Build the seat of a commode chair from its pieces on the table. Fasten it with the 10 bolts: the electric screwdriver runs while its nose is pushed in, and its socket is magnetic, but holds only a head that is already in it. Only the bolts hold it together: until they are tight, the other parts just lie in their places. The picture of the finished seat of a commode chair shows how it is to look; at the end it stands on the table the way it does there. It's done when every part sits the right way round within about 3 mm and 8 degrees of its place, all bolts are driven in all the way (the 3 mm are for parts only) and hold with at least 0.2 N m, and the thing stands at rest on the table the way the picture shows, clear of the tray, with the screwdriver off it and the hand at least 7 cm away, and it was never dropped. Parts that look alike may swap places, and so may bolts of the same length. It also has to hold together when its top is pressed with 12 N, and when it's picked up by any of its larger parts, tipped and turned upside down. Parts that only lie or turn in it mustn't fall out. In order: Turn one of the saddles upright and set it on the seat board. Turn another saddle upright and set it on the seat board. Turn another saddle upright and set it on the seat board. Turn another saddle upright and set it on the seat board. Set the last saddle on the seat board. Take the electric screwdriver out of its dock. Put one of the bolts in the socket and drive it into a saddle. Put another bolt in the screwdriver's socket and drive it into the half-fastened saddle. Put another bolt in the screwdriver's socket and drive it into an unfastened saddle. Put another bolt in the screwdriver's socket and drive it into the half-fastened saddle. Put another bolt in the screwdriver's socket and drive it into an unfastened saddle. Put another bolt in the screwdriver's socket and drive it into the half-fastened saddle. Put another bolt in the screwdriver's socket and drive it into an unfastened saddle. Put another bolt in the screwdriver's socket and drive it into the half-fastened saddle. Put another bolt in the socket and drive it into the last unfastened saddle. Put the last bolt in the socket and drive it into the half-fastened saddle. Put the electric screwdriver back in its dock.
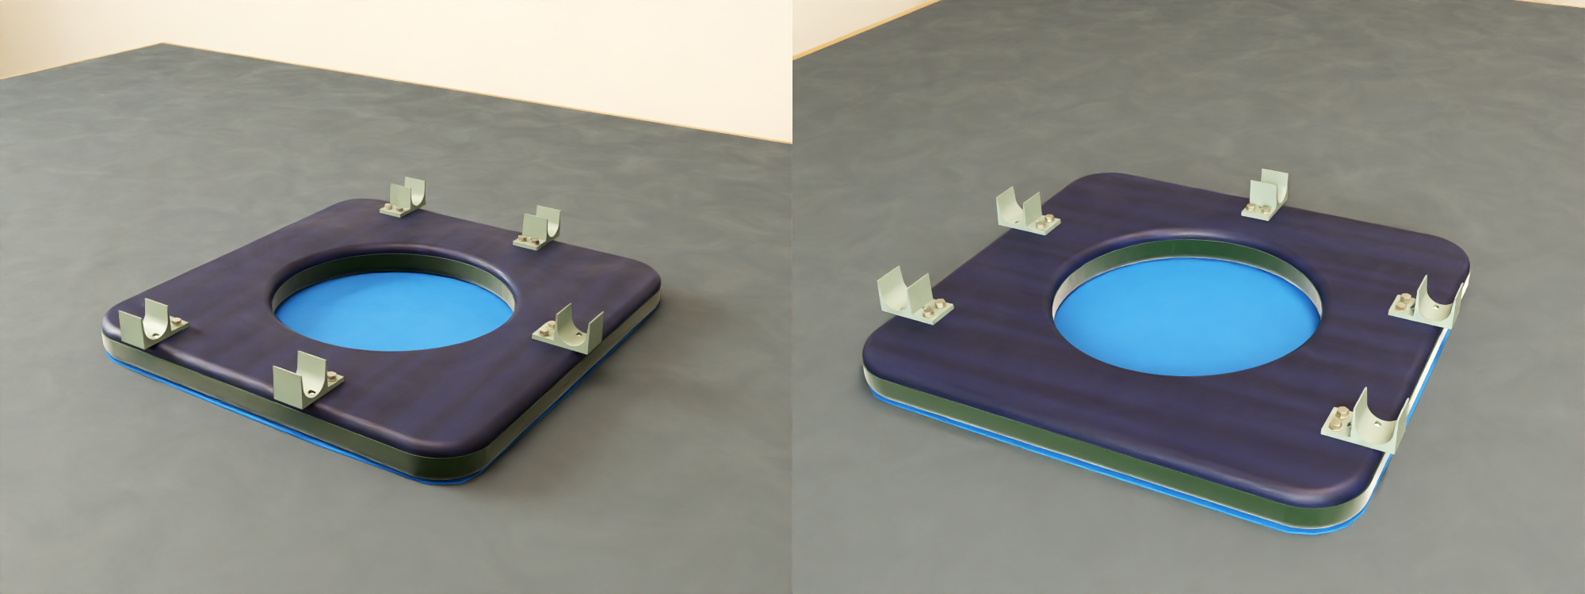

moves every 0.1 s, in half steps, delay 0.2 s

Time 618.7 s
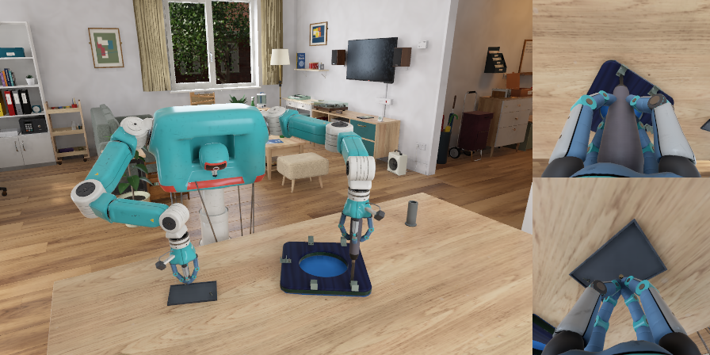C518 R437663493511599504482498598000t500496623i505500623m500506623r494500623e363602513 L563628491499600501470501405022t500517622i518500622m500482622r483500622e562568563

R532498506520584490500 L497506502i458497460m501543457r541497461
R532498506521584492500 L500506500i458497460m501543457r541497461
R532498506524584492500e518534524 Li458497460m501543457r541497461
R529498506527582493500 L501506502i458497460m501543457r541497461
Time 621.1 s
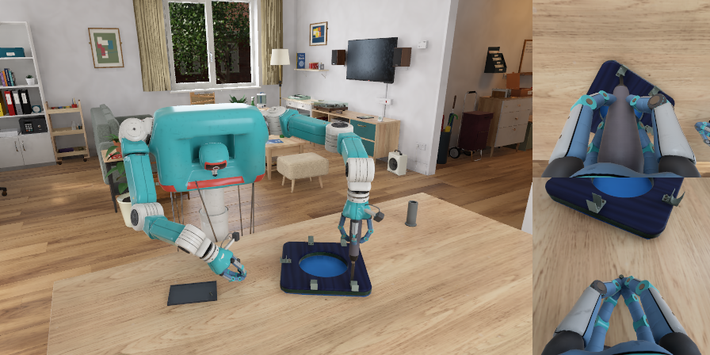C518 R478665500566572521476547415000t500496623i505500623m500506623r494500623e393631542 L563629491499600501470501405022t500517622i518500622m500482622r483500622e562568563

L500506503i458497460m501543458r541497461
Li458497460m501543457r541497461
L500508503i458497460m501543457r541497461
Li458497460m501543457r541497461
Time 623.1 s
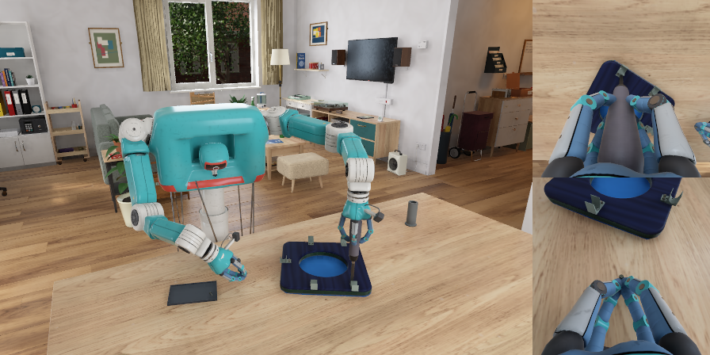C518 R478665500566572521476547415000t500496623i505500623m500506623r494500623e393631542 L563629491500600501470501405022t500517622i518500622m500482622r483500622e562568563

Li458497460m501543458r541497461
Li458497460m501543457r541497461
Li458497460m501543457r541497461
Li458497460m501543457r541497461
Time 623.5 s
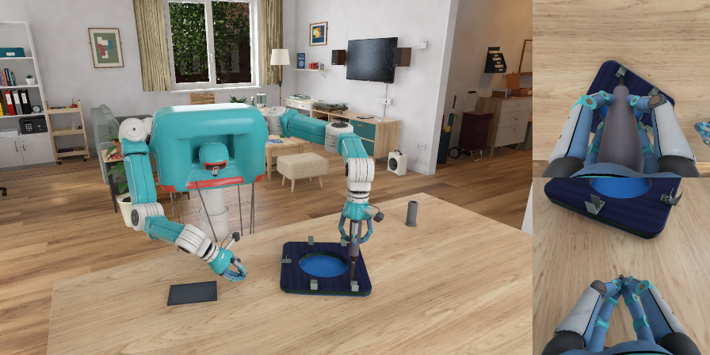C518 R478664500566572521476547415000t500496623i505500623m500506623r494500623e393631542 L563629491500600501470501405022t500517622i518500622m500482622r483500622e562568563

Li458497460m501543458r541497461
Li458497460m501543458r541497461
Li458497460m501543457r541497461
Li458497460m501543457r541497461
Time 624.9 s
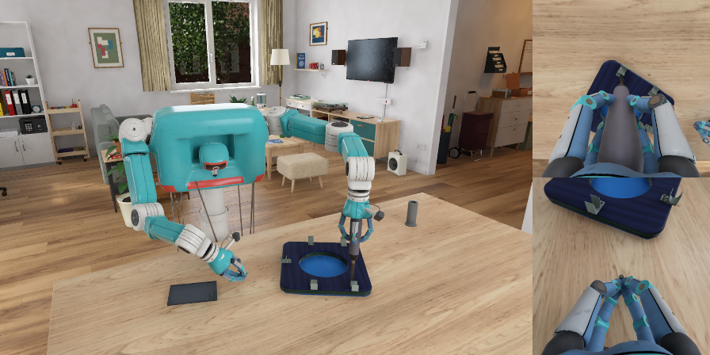C518 R478665500566572521476547415000t500496623i505500623m500506623r494500623e393631542 L563628491499600502470501405022t500517622i518500622m500482622r483500622e562568563

L439448518496450515500i458497460m501543457r541497461
L428470523500434520500i458497460m501543457r541497461
L420486527502428523500i458497460m501543457r541497461
L417492526505428524500i458497460m501543457r541497461
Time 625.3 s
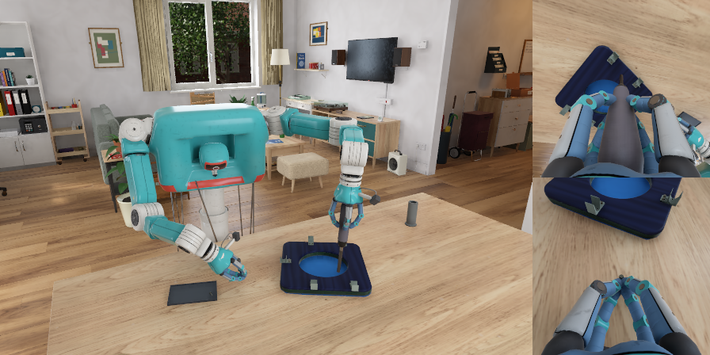C518 R478664500566572521476547415000t500496623i505500623m500506623r494500623e393631542 L553618494491600499499499400022t500517622i518500622m500482622r483500622e565564566

L416494527509426526500i458497460m501543457r541497461
L417496526510428527500i458497460m501543457r541497461
L419498528513430528500i458497460m501543457r541497461
L420498529516430528500i458497460m501543457r541497461e511506514
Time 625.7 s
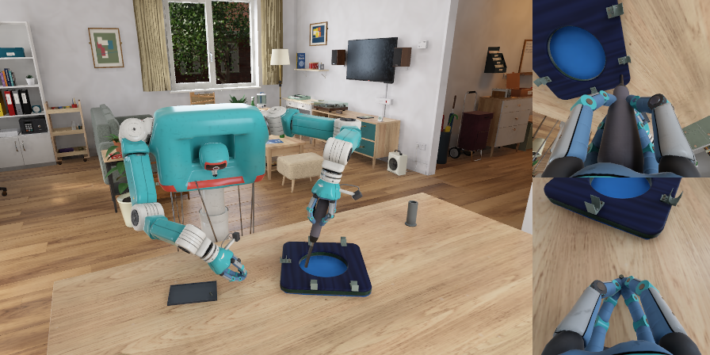C518 R478664500566572521476547415000t500496623i505500623m500506623r494500623e393631542 L534617499475597494551508414022t500517622i518500622m500482622r483500622e570565571

Re503500500 L419500528521430529500i458497460m501543457r541497461
L416502527523432531500i458497460m501543457r541497461
L427506522520444527500i458497460m501543457r541497461
L442502516517458520500i458497460m501543457r541497461
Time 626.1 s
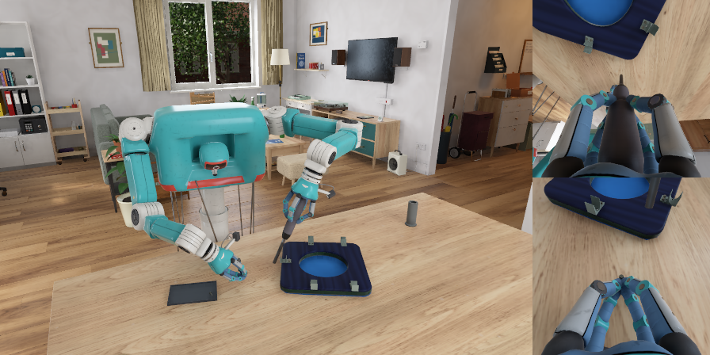C518 R478665500566572521476547415000t500496623i505500623m500506623r494500623e394631542 L516618505459591489583532454022t500517622i518500622m500482622r483500622e572568574

L457508509512474513500i458497460m501543457r541497461
L472512503505486506500i458497460m501543457r541497461
L487512500i458497460m501543457r541497461
L494508499i458497460m501543457r541497461
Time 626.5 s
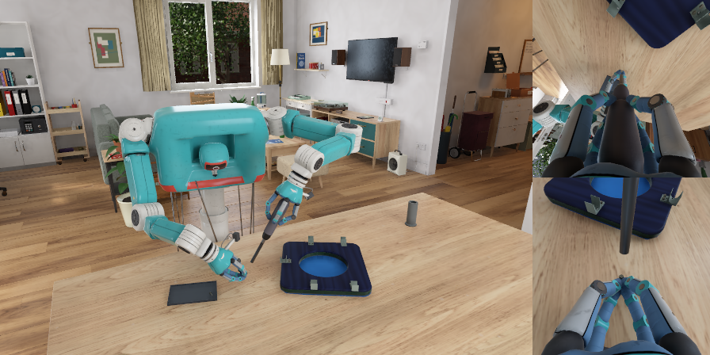C518 R478665500566572521476547415000t500496623i505500623m500506623r494500623e394631542 L504621507451586486587547483022t500517622i518500622m500482622r483500622e572572574

L496502501i458497460m501543457r541497461
Li458497460m501543457r541497461
Li458497460m501543457r541497461
Li458497460m501543457r541497461
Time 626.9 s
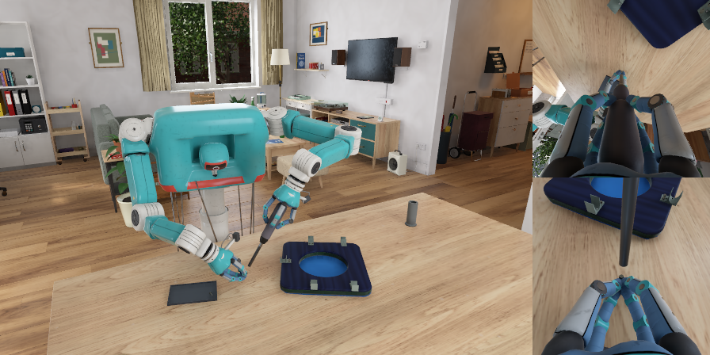C518 R478665500566572521476547415000t500496623i505500623m500506623r494500623e394631542 L503623507451586486587547483022t500517622i518500622m500482622r483500622e571573573

Li458497460m501543457r541497461
Li458497460m501543457r541497461
Li458497460m501543457r541497461
Li458497460m501543457r541497461
Li458497460m501543457r541497461
Li458497460m501543457r541497461
Li458497460m501543457r541497461
Li458497460m501543457r541497461
Li458497460m501543457r541497461
Li458497460m501543457r541497461
Li458497460m501543457r541497461
Li458497460m501543457r541497461
Li458497460m501543457r541497461
Li458497460m501543457r541497461
Li458497460m501543457r541497461
Li458497460m501543457r541497461
Li458497460m501543457r541497461
Li458497460m501543457r541497461
Li458497460m501543457r541497461
Li458497460m501543457r541497461
Li458497460m501543457r541497461
L500496503i458497460m501543457r541497461
L500500503i458497460m501543457r541497461
L498504501i458497460m501543457r541497461
L496508501i458497460m501543457r541497461
L494512502i458497460m501543457r541497461
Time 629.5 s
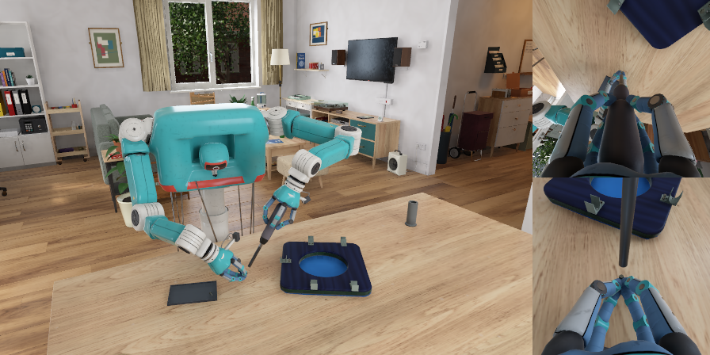C518 R478665500566572521476547415000t500496623i505500623m500506623r494500623e394631542 L503624507451586486587547483022t500517622i518500622m500482622r483500622e571573573

L494512502i458497460m501543457r541497461
L494512502i458497460m501543457r541497461
L493508500i458497460m501543457r541497461
L493504500i458497460m501543457r541497461
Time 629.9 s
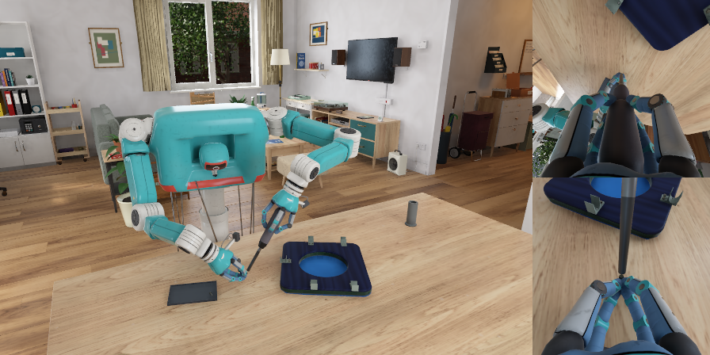C518 R478665500566572521476547415000t500496623i505500623m500506623r494500623e394631542 L502627507451586486587547483022t500517622i518500622m500482622r483500622e570575573

L496500501492516499500i458497460m501543457r541497461
R500494503 L501498502482534496500i458497460m501543457r541497461
L501498502476542495500i458497460m501543457r541497461
L501498504475544493500i458497460m501543457r541497461
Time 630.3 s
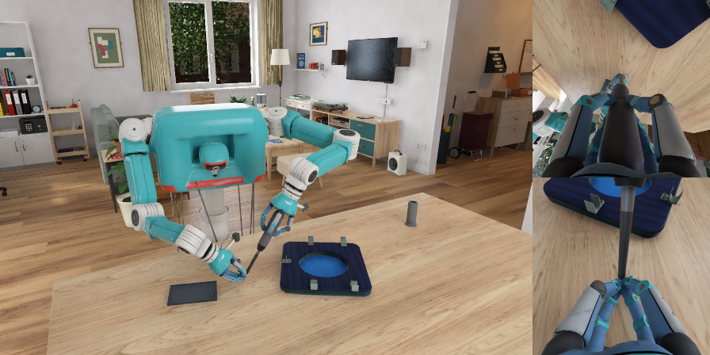C518 R478665500566572521476547415000t500496623i505500623m500506623r494500623e393631542 L501629506451586486585545474022t500517622i518500622m500482622r483500622e570577572

L500496503475542493500i458497460m501543457r541497461
L498496501475544493500i458497460m501543457r541497461
L500498500475544493500i458497460m501543457r541497461
L501498502476542495500i458497460m501543457r541497461
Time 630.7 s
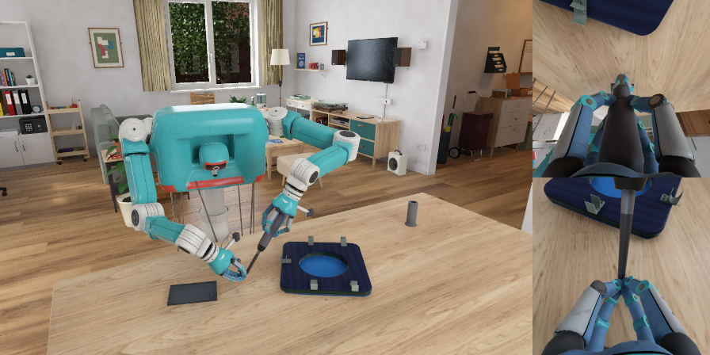C518 R478665500566572521476547415000t500496623i505500623m500506623r494500623e393631542 L501629507450585486573533440022t500517622i518500622m500482622r483500622e570578573

L500496503476544495500i458497460m501543457r541497461
L498496501475544493500i458497460m501543457r541497461
L498496501475544493500i458497460m501543457r541497461
L500498500475544493500i458497460m501543458r541497461
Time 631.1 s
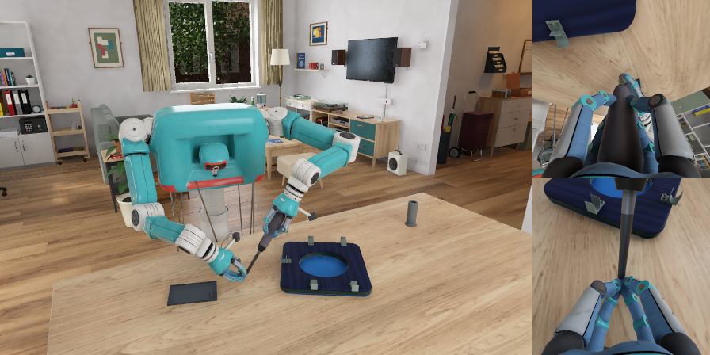C518 R478665500566572521476547415000t500496623i505500623m500506623r494500623e393631542 L501630506449585487546514412022t500517622i518500622m500482622r483500622e569579573

L501498502476544495500i458497460m501543458r541497461
L500498503476544495500i458497460m501543457r541497461
L498496501475544493500i458497460m501543457r541497461
L499496498475544493500i458497460m501543458r541497461
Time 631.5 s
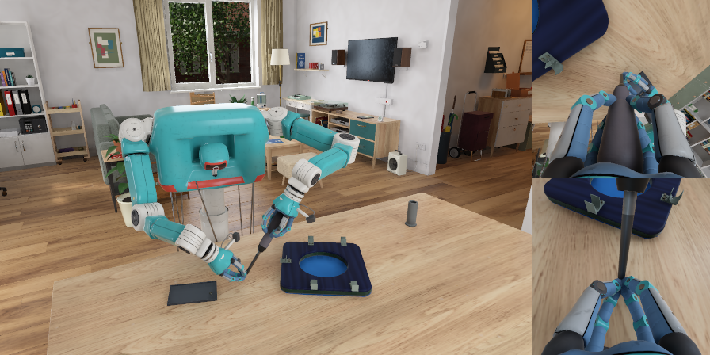C518 R478665500566572521476547415000t500496623i505500623m500506623r494500623e393631542 L501630506449585489518498402022t500517622i518500622m500482622r483500622e569580573

L499496498475544493500i458497460m501543458r541497461
L498496501476542495500i458497460m502543458r541497461
L498496501485528496500i458497460m502543458r541497461
Li458497460m502543458r541497461
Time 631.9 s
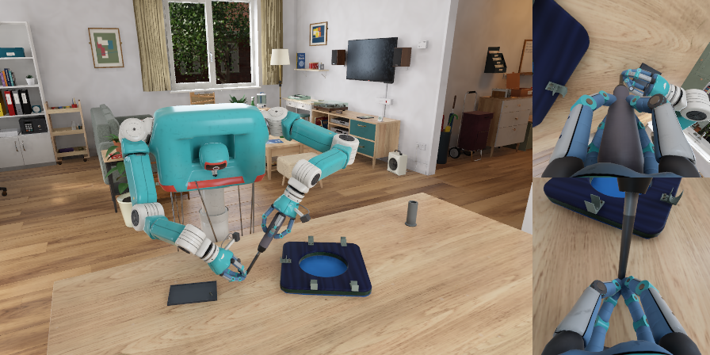C518 R478665500566572521476547415000t500496623i505500623m500506623r494500623e393631542 L501630506449585489485479404022t500517622i518500622m500482622r483500622e568581572

Li458497460m502543458r541497461
L500496503500500500500i458497460m502543458r541497461
Li458497460m502543458r541497461
Li458497460m502543458r541497461
Rt500520486i472500478m500471477r529500478 Li458497460m502543458r541497461
Rt500517489i477500483m500476483r524500483 Li458497460m502543458r541497461
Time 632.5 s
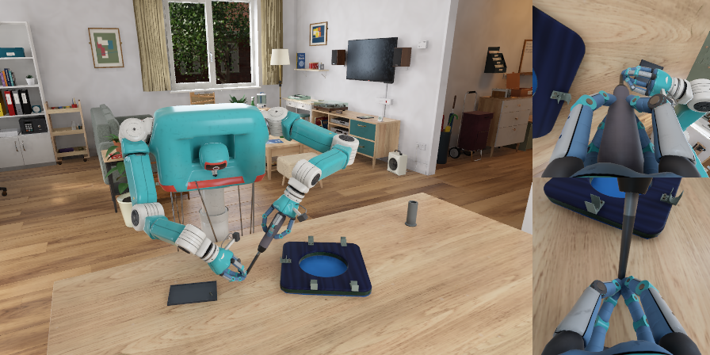C518 R478665500566572521476547415000t500496623i505500623m500506623r494500623e393631542 L501630506449585490476474406022t500517622i518500622m500482622r483500622e568581572

Rt500514492i481500487m500479487r520500487 Li458497460m502543458r541497461
Rt500512494i484500490m500482490r517500490 Li458497460m502543458r541497461
R498498501t500510494i486500491m500484490r515500491 Li458497460m502543458r541497461
R494504499t500509495i487500493m500486492r514500492 Li458497460m502543458r541497461
R486510498t500508495i488500493m500487492r513500493 Li458497460m502543458r541497461
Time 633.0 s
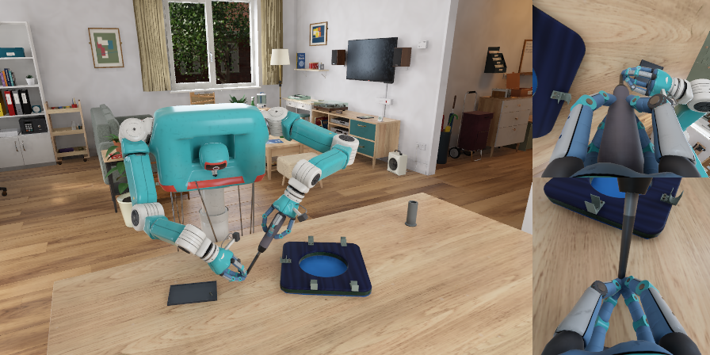C518 R478665500566572521476547415000t500496624i506500624m500506624r493500624e393631542 L501630506449585490476474406022t500517622i518500622m500482622r483500622e568582572

R476508495501500502500t500508496i489500494m500488493r512500494 L498494501i458497460m502543458r541497461
R472498493 Li458497460m502543458r541497461
R476494495t500507496i490500494m500488494r511500494 Li458497460m502543458r541497461
R482492499t500507496i490500495m500489494 Li458497460m502543458r541497461
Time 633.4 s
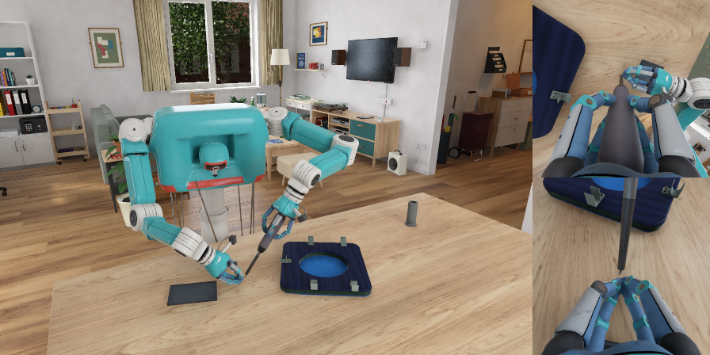C518 R474666499566572521476547415000t500496624i506500624m500507624r492500624e392632542 L501630506449585490476475406022t500517622i518500622m500482622r483500622e568582572

R490492500i491500495r511500494 Li458497460m502543458r541497461
R496496501m500489494 Li458497460m502543458r541497461
Li458497460m502543458r541497461
Li458497460m502543458r541497461
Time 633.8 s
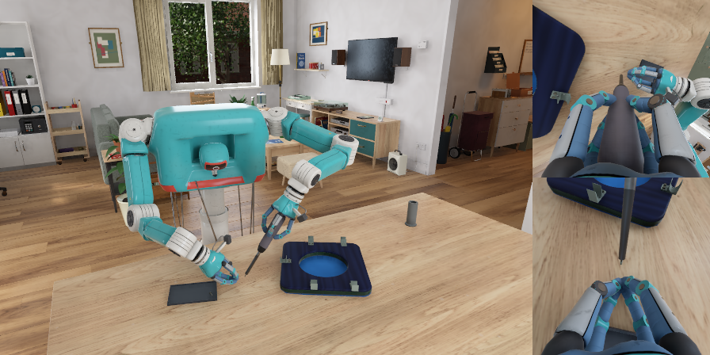C518 R471666498566572521476547415000t500496624i506500624m500507625r492500625e389632542 L501630506449585490476475406022t500517622i518500622m500482622r483500622e568582572

Li458497460m502543458r541497461
Li458497460m502543458r541497461
Li458497460m502543458r541497461
Li458497460m502543458r541497461
Rt500506496 Li458497460m502543458r541497461
Li458497460m502543458r541497461
Li458497460m502543458r541497461
Rr510500495 Li458497460m502543458r541497461
Rt500507497 Li458497460m502543458r541497461
Lt501469476i458497460m502543458r541497461
Li458497460m502543458r541497461
Li458497460m502543458r541497461
Rt500506497m500490495 Li458497460m502543458r541497461
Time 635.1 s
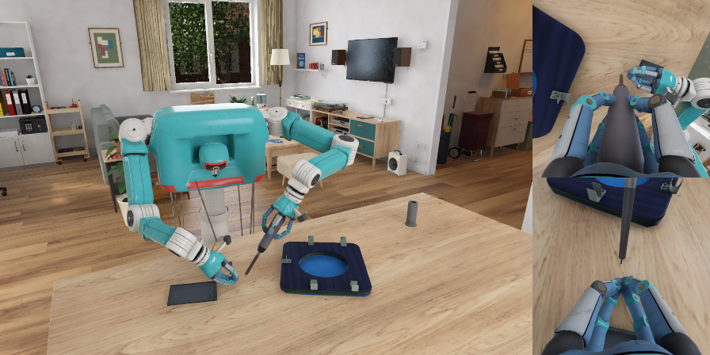C518 R471666498566572521476547415000t500496624i506500624m500507625r492500625e389632542 L501630506449585490476475406022t500517622i518500622m500482622r483500622e568582572

Ri492500496 Li458497460m502543458r541497461
Li458497460m502543458r541497461
Rr510500495 Li458497460m502543458r541497461
Li458497460m502543458r541497461
Li458497460m502543458r541497461
Li458497460m502543458r541497461
Li458497460m502543458r541497461
Li458497460m502543458r541497461
Li458497460m502543458r541497461
Li458497460m502543458r541497461
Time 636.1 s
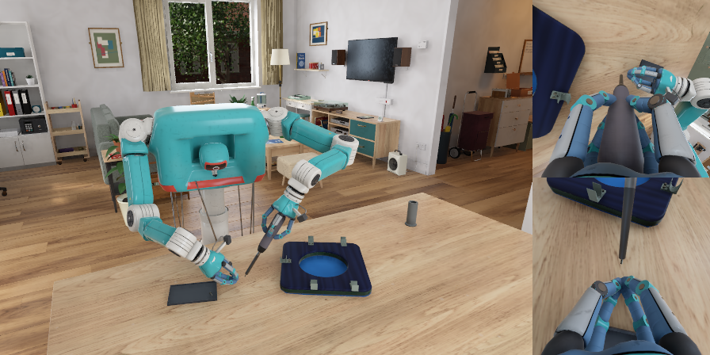C518 R471666498566572521476547415000t500496624i506500624m500507625r492500625e389632542 L501630506449585490476475406022t500517622i518500622m500482622r483500622e568582572

Li458497460m502543458r541497461
Li458497460m502543458r541497461
Li458497460m502543458r541497461
Li458497460m502543458r541497461
Li458497460m502543458r541497461
Li458497460m502543458r541497461
Li458497460m502543458r541497462
R498494501 Li458497460m502543458r541497462
R488482497497498500500t500503498i494500497m500493496r507500496 L513484510500500497500i458497460m502543458r541497461
R471468491490492500500t500497498i501500498m500500497r501500497 L528472524501500494500i458497460m502543458r541497461
R467468489472476503500t500492499i506500499m500506498r495500498 L545460537502500489500i458497460m502543458r541497462
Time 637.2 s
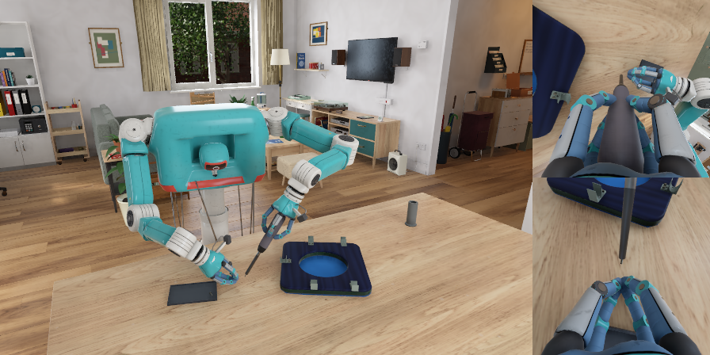C518 R471665498566572522476547415000t500496624i506500624m500507625r492500625e389632542 L501630506449586490476475406022t500517622i518500622m500482622r483500622e568582572

R473480487454460504500t500492499i507500499m500506499r495500499 L556454543502500486500i457497460m502543458r541497462
R480490487443448507500 L563458545504500485500i458497460m502543458r541497462
R484494489443442510500 L567468550504500485500i458497460m502543458r541497461
R484498489445438513500 L569474553505500484500i458497460m502543458r541497461e531460549
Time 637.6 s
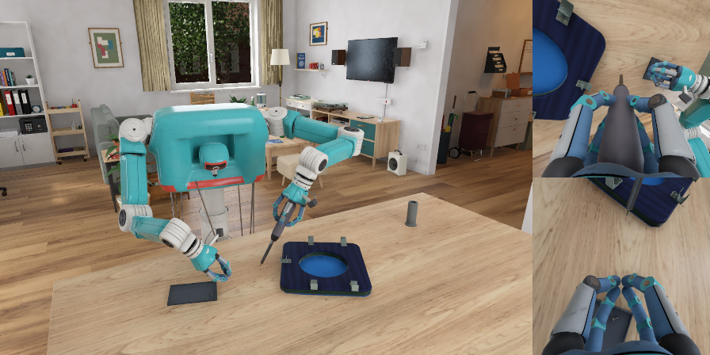C518 R464661494558580515501517402011t500488623i512500623m500512623r488500623e383630538 L514622515458591491474479406022t500517622i518500622m500482622r483500622e576573580

R484498489446438515500r499500500 L570478555505500484500i458497460m502543458r541497462
R486500491449436515500 L569482553505500484500i458497460m502543458r541497462
R486500491450436517500 L570488555505500484500i458497460m502543458r541497462
R487500490454434519500 L572490554504500482500i458497460m502543458r541497461
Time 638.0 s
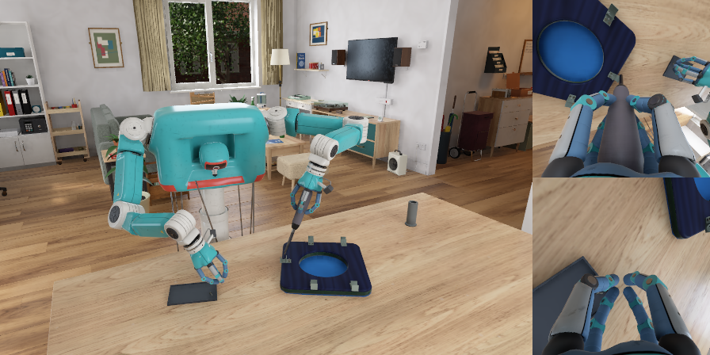C518 R461661492546589506541484410013t500487623i513500623m500513623r487500623e379626532 L528618525469595494472485405022t500517622i518500622m500482622r483500622e581567589

R487500490459434523500 L571490552504500482500i458497460m502543458r541497461
R488500491462434523500 L571490552505500484500i458497460m502543458r541497461
R488500491465436523500 L572490554505500484500i458497460m502543458r541497462
R490500493472446523500 L570492555504500482500i458497460m502543458r541497462
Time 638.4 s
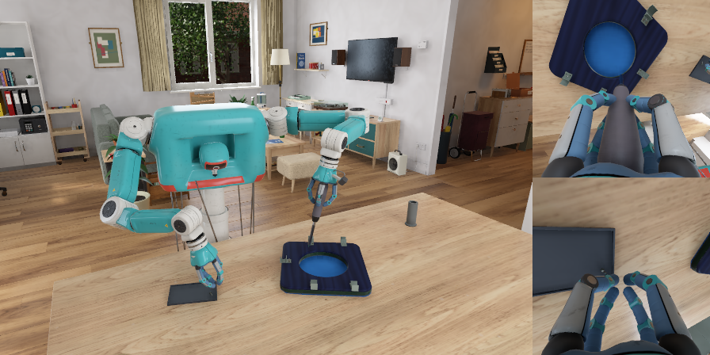C518 R457663489530595493585470457013t500487623i513500623m500513623r486500623e377619524 L547617538483598498471493405022t500517622i518500622m500482622r483500622e587559605

R492498496480458520500 L569492556504500482500i458497460m502543458r541497461
R496498498488476511500 L560492548504500485500i458497460m502543458r541497461
R497496500 L549496539504500489500i458497460m502543458r541497461
R498496501 L532502526502500493500i458497460m502543458r541497461
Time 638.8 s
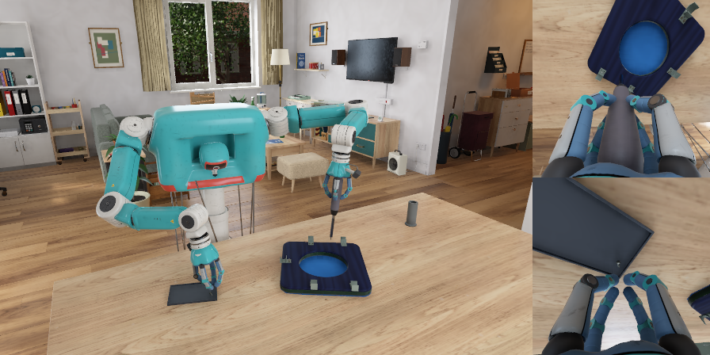C518 R455663487520597486597478490013t500487623i513500623m500513623r486500623e377615521 L561617548494600500470499405022t500517622i518500622m500482622r483500622e588555615

L520506517501500494500i458497460m502543458r541497461
L510508510i458497460m502543458r541497461
L504506505i458497460m502543458r541497461
L501502502i458497460m502543458r541497461
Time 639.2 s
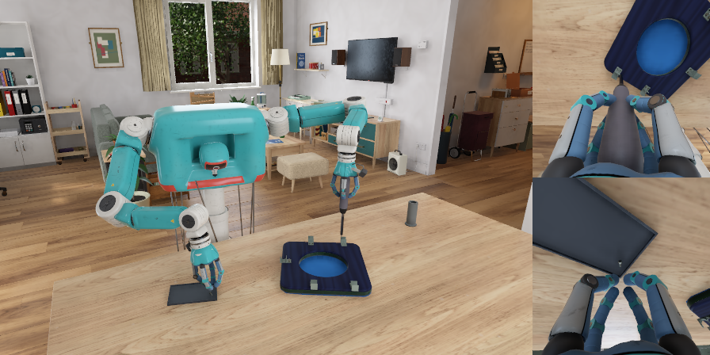C518 R455663487520597485597479491013t500487623i513500623m500513623r486500623e377615520 L567619553499600502470502405022t500517622i518500622m500482622r483500622e588553621

Li458497460m502543458r541497461
Li458497460m502543458r541497461
Li458497460m502543458r541497461
Li458497460m502543458r541497461
Li458497460m502543458r541497461
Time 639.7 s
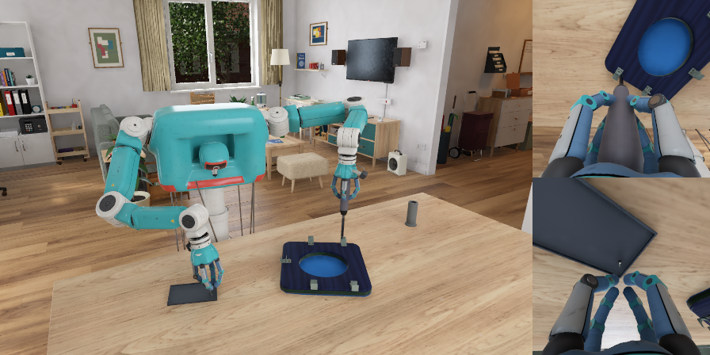C518 R455663487520597485597479491013t500487623i513500623m500513623r486500623e377615520 L568620553499600502470502405022t500517622i518500622m500482622r483500622e588553621

L498494501i458497460m502543458r541497461
Li458497460m502543458r541497461
Li458497460m502543458r541497461
Li458497460m502543458r541497461
Li458497460m502543458r541497461
Li458497460m502543458r541497461
Li458497460m502543458r541497461
Li458497460m502543458r541497461
Li458497460m502543458r541497461
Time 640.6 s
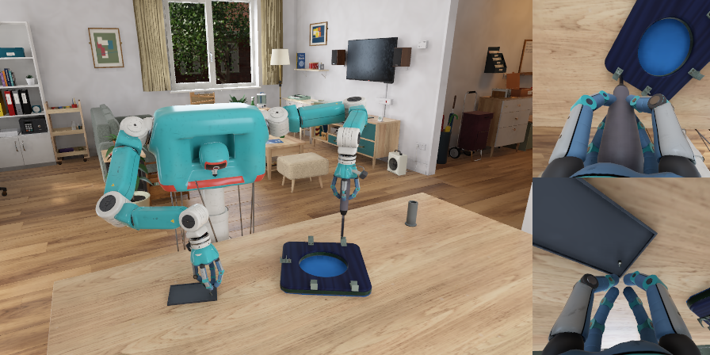C518 R455663487520597485597479491013t500487623i513500623m500513623r486500623e377615520 L568620553499600502470502405022t500517622i518500622m500482622r483500622e588553621

Li458497460m502543458r541497461
Li458497460m502543458r541497461
Li458497460m502543458r541497461
Li458497460m502543458r541497461
Li458497460m502543458r541497461
Li458497460m502543458r541497461
Li458497460m502543458r541497461
Li458497460m502543458r541497461
Li458497460m502543458r541497461
Li458497460m502543458r541497461
Li458497460m502543458r541497461
Li458497460m502543458r541497461
Li458497460m502543458r541497461
Li458497460m502543458r541497461
Li458497460m502543458r541497461
